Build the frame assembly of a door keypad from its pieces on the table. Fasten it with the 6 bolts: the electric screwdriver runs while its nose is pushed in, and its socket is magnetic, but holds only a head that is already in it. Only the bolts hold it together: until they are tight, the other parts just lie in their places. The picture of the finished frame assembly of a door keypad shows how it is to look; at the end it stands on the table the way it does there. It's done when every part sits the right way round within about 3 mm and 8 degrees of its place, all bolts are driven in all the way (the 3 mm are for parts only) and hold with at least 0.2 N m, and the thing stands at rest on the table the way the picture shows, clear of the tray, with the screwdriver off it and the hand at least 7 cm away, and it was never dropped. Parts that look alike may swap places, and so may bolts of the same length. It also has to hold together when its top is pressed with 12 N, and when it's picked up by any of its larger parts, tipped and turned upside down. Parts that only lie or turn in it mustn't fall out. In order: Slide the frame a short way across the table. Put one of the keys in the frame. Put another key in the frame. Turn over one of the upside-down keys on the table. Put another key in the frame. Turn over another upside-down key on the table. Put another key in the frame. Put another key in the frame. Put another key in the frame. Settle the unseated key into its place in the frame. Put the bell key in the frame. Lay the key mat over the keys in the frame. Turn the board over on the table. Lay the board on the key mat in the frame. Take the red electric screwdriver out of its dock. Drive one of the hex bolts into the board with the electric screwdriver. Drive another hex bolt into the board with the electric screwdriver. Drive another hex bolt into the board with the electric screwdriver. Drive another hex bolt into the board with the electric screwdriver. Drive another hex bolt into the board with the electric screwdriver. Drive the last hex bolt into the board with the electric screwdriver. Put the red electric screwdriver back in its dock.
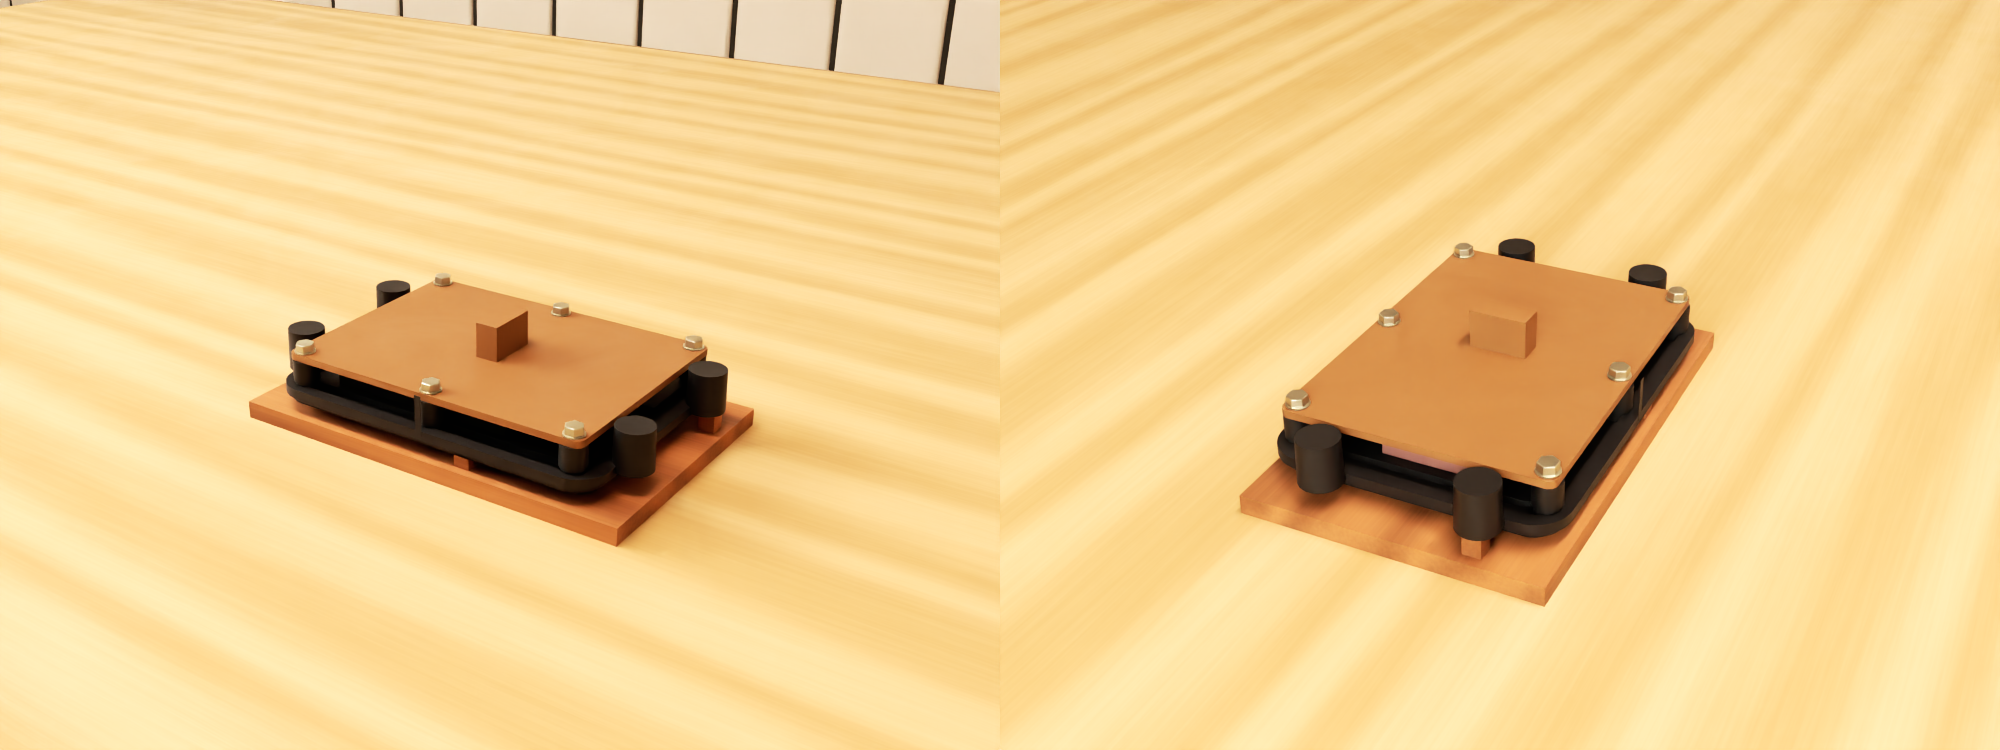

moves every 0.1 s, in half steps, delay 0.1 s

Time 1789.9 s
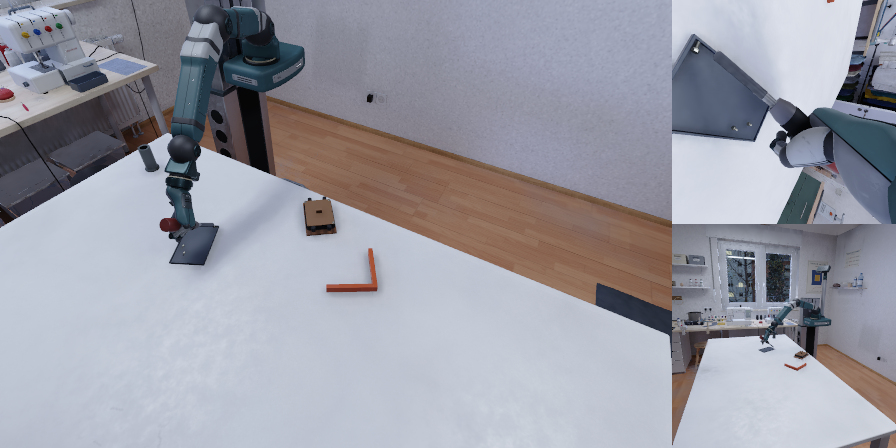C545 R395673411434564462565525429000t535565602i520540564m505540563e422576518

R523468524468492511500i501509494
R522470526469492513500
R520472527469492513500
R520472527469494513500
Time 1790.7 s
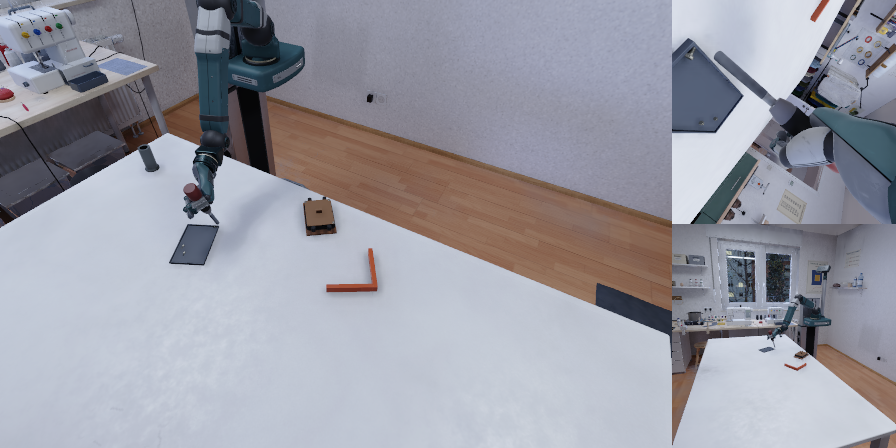C545 R404659421430524433570503429000t535565602i520540564m505540563e426566522

R514488529475498509500
R512492523480498509500
R508494516486498507500
R503496508m500506497
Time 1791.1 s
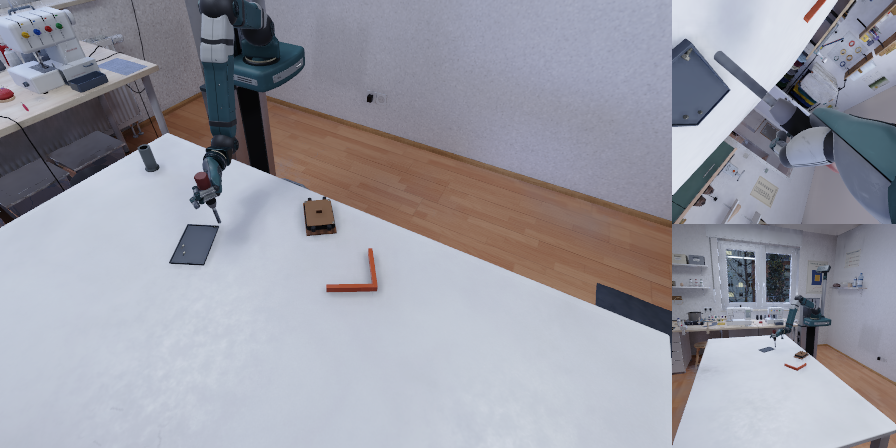C545 R408655427431506428572495431000t535565602i520540564m505540563e427568520

hold
hold
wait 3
Ri501509494
hold
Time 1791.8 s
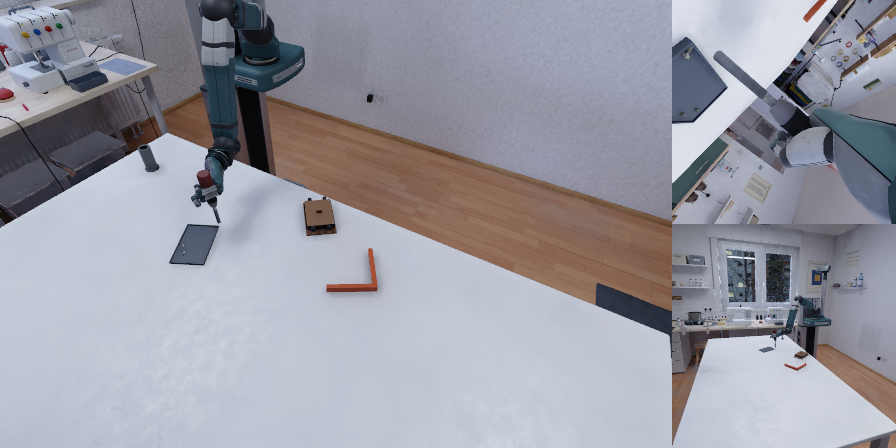C545 R408655428431503428572495431000t535565602i520540564m505540564e427569520

hold
Rm501505496
hold
hold
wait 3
